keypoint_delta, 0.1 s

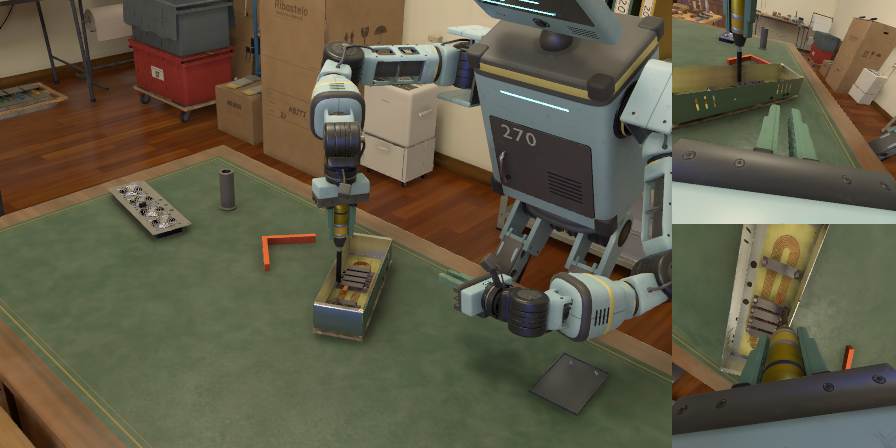R 24 764 1357, 1 100 -3, -95 0 -30, 32. L 243 804 1245, -56 18 81, 82 0 57, 12. Base. Camera 918, 1 48 88, 100 -2 0

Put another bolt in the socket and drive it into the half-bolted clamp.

R500502500470500490531500509 L500500500500500500500500500 B500500500
